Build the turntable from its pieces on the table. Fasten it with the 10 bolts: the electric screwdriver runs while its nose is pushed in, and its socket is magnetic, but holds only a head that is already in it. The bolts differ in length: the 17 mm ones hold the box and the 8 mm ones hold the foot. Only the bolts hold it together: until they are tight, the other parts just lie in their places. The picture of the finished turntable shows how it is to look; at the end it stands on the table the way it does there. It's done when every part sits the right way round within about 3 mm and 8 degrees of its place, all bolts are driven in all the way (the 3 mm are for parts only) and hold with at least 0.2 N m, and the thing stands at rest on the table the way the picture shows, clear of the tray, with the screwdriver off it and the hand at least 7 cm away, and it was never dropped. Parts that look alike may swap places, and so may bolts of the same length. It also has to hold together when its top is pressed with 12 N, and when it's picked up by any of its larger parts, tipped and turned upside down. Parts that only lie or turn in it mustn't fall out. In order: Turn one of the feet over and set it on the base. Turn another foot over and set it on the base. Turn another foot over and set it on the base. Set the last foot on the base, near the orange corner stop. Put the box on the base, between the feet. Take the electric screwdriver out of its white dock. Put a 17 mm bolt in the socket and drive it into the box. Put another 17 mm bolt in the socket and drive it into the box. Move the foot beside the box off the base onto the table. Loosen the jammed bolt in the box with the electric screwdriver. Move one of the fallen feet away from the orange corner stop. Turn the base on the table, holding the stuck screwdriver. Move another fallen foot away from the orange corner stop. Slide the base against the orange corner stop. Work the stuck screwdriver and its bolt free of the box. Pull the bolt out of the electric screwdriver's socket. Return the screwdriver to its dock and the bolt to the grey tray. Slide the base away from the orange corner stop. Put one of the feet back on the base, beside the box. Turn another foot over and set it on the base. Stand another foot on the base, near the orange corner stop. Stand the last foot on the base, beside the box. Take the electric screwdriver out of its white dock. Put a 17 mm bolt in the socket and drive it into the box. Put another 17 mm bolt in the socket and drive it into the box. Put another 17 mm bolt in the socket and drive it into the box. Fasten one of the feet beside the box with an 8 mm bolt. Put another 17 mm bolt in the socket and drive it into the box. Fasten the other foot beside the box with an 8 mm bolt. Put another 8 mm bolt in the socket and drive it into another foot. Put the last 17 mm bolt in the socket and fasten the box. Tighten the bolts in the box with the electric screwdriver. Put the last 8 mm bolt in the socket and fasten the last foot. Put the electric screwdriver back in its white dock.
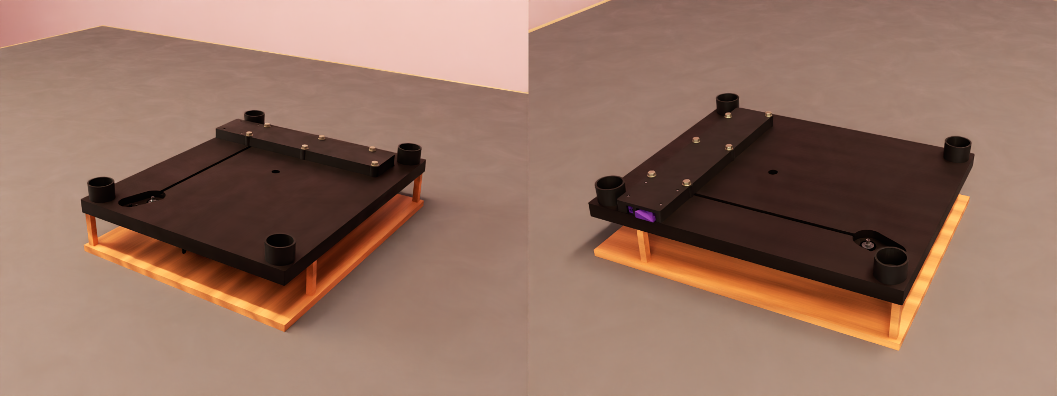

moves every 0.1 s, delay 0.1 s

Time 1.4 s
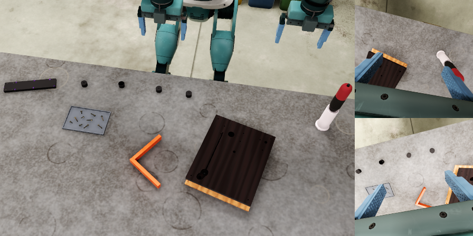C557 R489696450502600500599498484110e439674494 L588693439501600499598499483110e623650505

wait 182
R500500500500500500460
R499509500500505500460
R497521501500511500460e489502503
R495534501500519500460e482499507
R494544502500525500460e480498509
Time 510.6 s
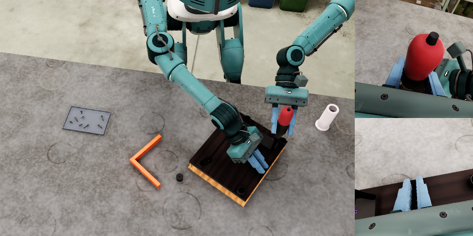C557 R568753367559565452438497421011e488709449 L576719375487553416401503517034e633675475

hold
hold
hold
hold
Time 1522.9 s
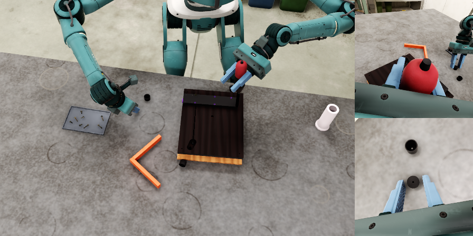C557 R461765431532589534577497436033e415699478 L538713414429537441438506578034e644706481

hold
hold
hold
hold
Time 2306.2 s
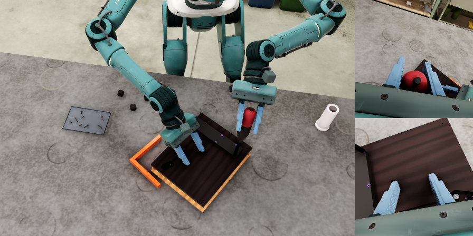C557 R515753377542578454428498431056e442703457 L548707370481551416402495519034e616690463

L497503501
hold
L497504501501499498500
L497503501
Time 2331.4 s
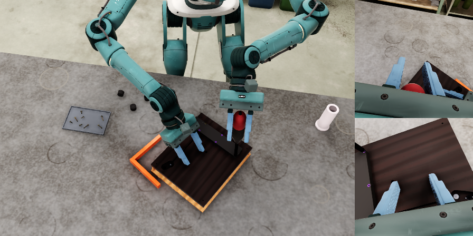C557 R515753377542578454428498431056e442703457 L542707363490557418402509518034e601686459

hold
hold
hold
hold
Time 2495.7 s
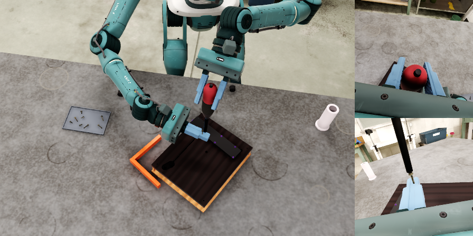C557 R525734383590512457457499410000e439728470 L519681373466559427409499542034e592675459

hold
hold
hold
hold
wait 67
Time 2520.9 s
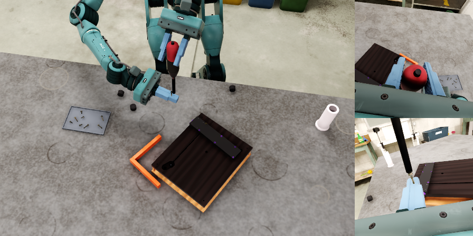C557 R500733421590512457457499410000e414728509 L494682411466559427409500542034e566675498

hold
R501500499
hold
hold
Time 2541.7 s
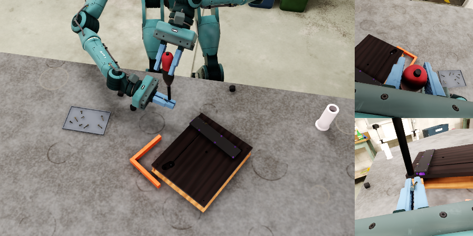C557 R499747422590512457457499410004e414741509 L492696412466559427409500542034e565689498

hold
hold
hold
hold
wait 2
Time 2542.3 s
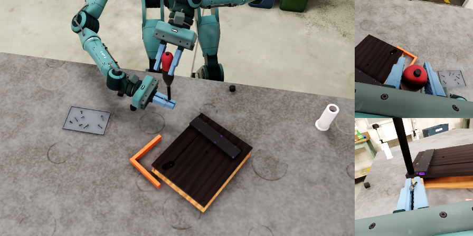C557 R499747422590512457457499410004e414741509 L492696412466559427409500542034e565689498

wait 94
L499499500
L497501498
L495502496
L495503494
L495503495
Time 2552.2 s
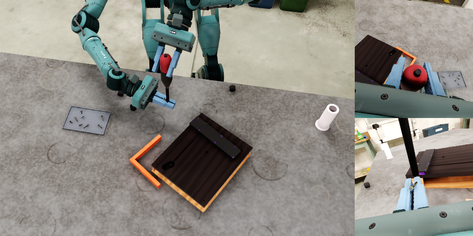C557 R499747422590512457457499410004e414741509 L490697410466559427409500542034e562689498

L496504498
L498504499
L499505500
L499504501
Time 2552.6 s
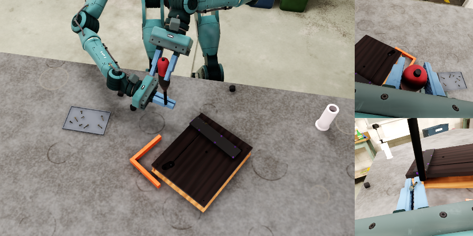C557 R499747422590512457457499410004e414741509 L489699409466559427409500542034e560690498

hold
hold
L500500500
hold
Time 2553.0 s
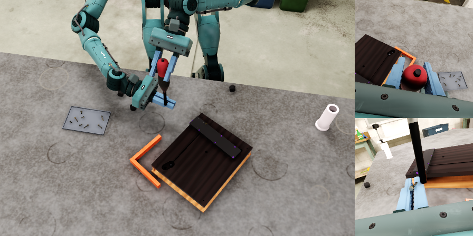C557 R499747422590512457457499410004e414741509 L489699409466559427409500542034e561691498

hold
hold
hold
hold
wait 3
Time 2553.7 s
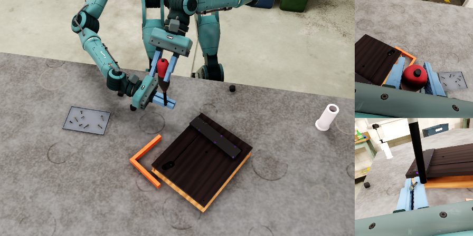C557 R499748422590512457457499410004e414741509 L489700409466559427409500542034e560691498

hold
hold
hold
hold
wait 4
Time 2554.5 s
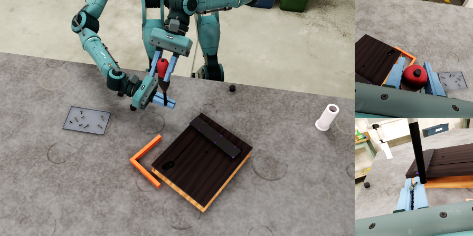C557 R499747422590512457457499410004e414741509 L489700409466559427409500542034e560691498

hold
hold
hold
hold
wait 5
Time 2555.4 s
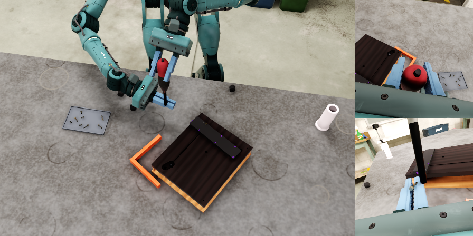C557 R499747422590512457457499410004e414741509 L489700409466559427409500542034e560691498

hold
hold
hold
hold
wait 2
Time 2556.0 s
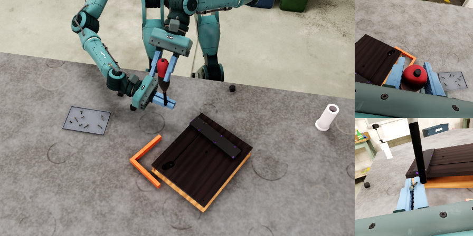C557 R499747422590512457457499410004e414741509 L489700409466559427409500542034e560691498

hold
hold
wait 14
L501499501
L501498502
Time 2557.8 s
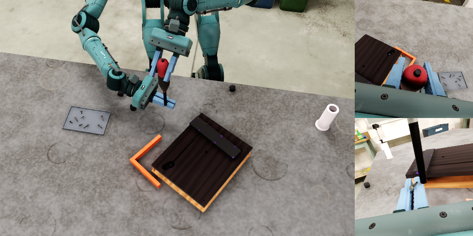C557 R499747422590512457457499410004e414741509 L489699409466559427409500542034e561691498

L502499503
L502499504
L502500504
L501500503
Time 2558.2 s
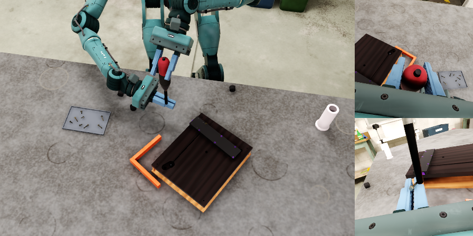C557 R499747422590512457457499410004e414741509 L489699410466559427409500542034e562691498

L501499503
L501499503
L501499502
L501499501
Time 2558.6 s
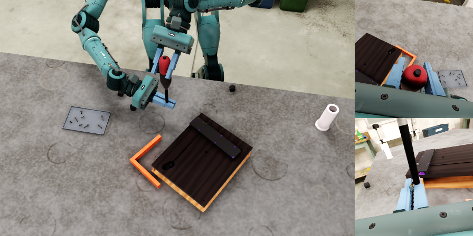C557 R499747422590512457457499410004e414741509 L490699411466559427409500542034e563691498

hold
L500499501
hold
hold
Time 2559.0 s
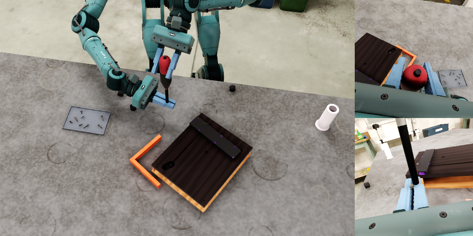C557 R499747422590512457457499410004e414741509 L490699412466559427409500542034e564691498

hold
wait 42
L500497501
L500494501
L498493503
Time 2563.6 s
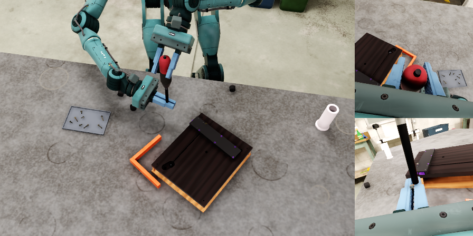C557 R499747422590512457457499410004e414741509 L490698412466559427409500542034e563691498

L494495505
L492497507
L492499507
L494501505
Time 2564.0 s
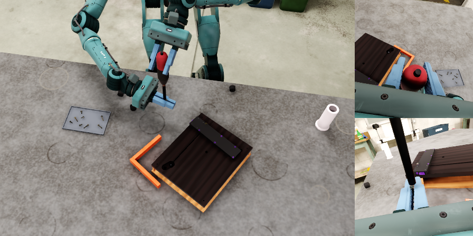C557 R499747422590512457457499410004e414741509 L487697414466559427409500542034e562690498

L497503502
L500504500
L503502500
L504500499
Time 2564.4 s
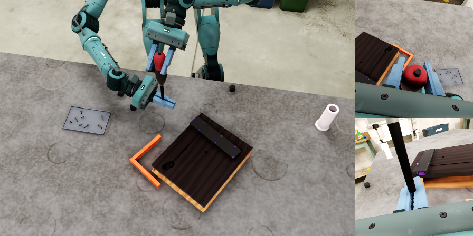C557 R499747422590512457457499410004e414741509 L486699415466559427409500542034e562690498

L504499499
L503499499
L503500499
L504500499
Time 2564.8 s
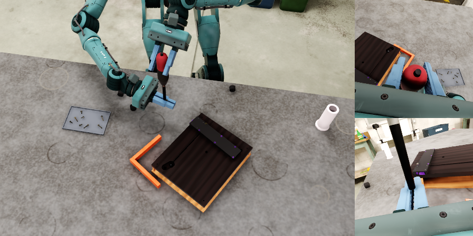C557 R499747422590512457457499410004e414741509 L488699414466559427409500542034e563691498

L504499499
L504499499
L504499499
L503500499
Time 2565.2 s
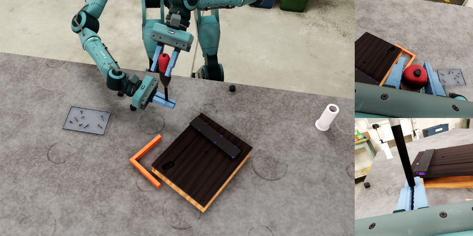C557 R499747422590512457457499410004e414741509 L490699413466559427409500542034e564691498

L503500499
L503500499
L503500499
L503500499
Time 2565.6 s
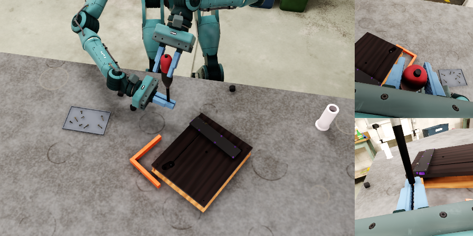C557 R499747422590512457457499410004e414741509 L491699413466559427409500542034e565691498

L504500499
L504500499
L504500499
L503500499
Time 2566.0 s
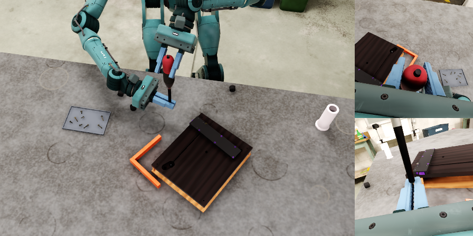C557 R499747422590512457457499410004e414741509 L493699412466559427409499542034e567692497

hold
hold
hold
hold
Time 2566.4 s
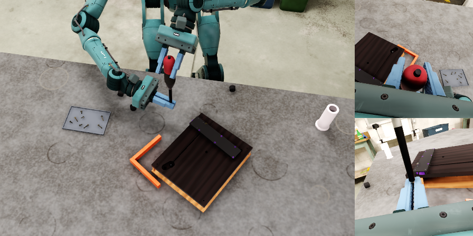C557 R499747422590512457457499410004e414741509 L493699412466559427409500542034e567692497

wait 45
R500500500500500500495 L500499500
hold
hold
hold
hold
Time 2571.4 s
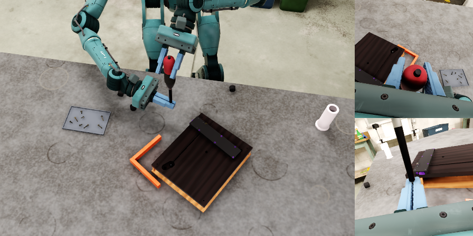C557 R499747422590512457457499410002e414741509 L493699412466559427409500542034e567692497

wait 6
L500498501
L500496501
L500494501
L500493501
L500492501
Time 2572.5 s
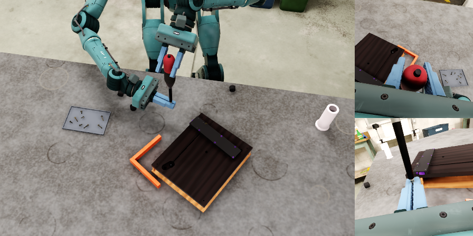C557 R499747422590512457457499410002e414741509 L493698412466559427409500542034e566691498

L500491500
hold
L500497501
L500499501
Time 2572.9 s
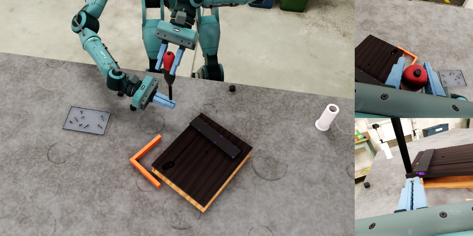C557 R499748422590512457457499410002e414741509 L493696412466559427409500542034e566689498

hold
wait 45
R496499503 L500496500
R488497507 L500489500
R482496514 L500485501
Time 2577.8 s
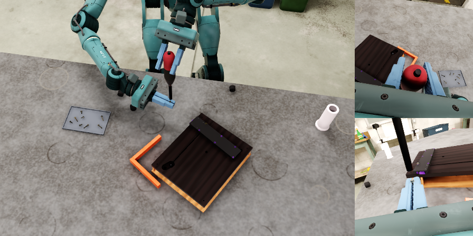C557 R497747423590512457457499410002e412741511 L493694412466559427409500542034e565688498

R483494524 L500485501
R487492533 L500489500
R492490541 L500494500
R495489546
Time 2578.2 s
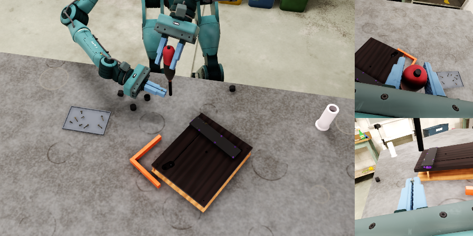C557 R491744437589512457457499410002e399738521 L493689412466559427409500542034e564686498

R496490547
R496490546
R496491547
R495491547
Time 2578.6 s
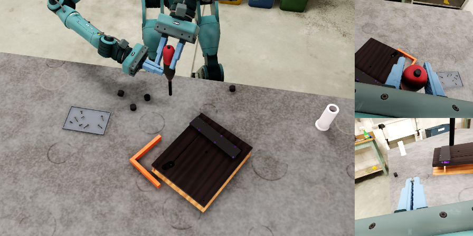C557 R489740455589512457457499410002e390734530 L493689412466559427409500542034e564686498

R496491545
R497492539
R497495528
R498497517
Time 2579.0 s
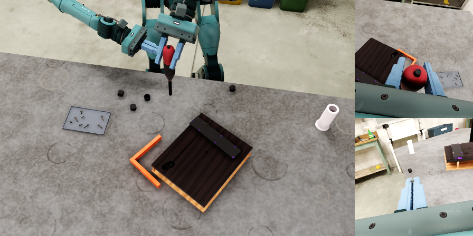C557 R487737474589512457457499410002e381725542 L493689412466559427409500542034e564686498

R500498508
R500499502
hold
hold
hold
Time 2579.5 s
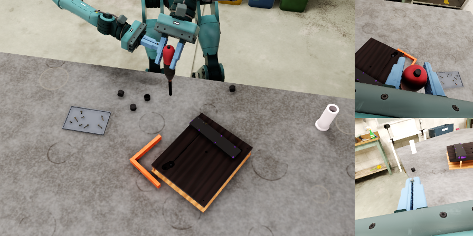C557 R487736477590512457457499410002e379723545 L493689412466559427409500542034e564686498

hold
B501500500
B507504500
B519510500
B532517499
B542523499
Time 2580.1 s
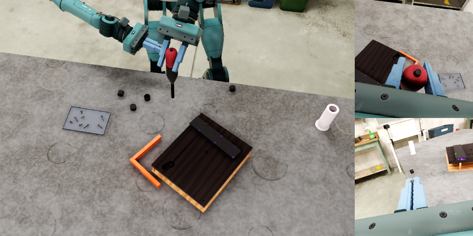C557 R491736470590512457457499410002e384723538 L497689405466559427409500542034e569686491

B548526499
B551527499
B549527499
B544524499
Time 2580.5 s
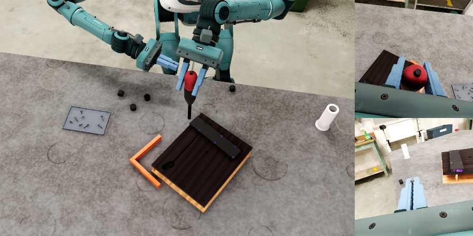C557 R503736451589512457457500410002e394723523 L509689386466559427409500542034e579686475

L500498502 B536519499
B523512500
B510506500
hold
